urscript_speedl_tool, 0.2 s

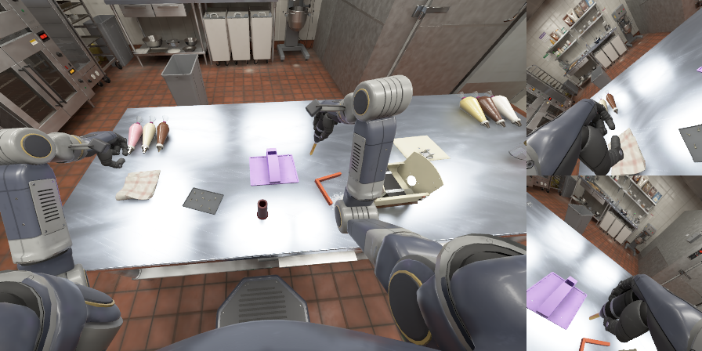R 177 355 428, -1 99 14, -8 -14 99, 28, tips 15 27 124, 23 70 125, 6 70 125, -10 43 56, -21 42 51. L -430 410 366, -1 99 14, 7 14 -99, 3, tips 18 -34 106, 18 -60 108, 6 -44 74, -10 -40 66, -21 -39 60. Base. Camera 673, 0 80 59, 100 0 0

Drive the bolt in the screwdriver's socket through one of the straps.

speedl(in_tool([0.000, 0.000, 0.000, 0.00, 0.00, 0.00]), a=5) # right
rq_move(222) # right
set_thumb([-0.007, 0.001, 0.005]) # right
set_index([0.000, 0.000, 0.000]) # right
set_middle([0.000, 0.000, 0.000]) # right
set_ring([0.000, 0.000, 0.000]) # right
set_little([0.000, 0.000, 0.000]) # right
speedl(in_tool([0.000, 0.000, 0.000, 0.00, 0.00, 0.00]), a=5) # left
rq_move(246) # left
set_thumb([0.000, 0.000, 0.000]) # left
set_index([0.000, 0.000, 0.000]) # left
set_middle([0.000, 0.000, 0.000]) # left
set_ring([0.000, 0.000, 0.000]) # left
set_little([0.000, 0.000, 0.000]) # left
set_base([0.000, 0.000, 0.00])
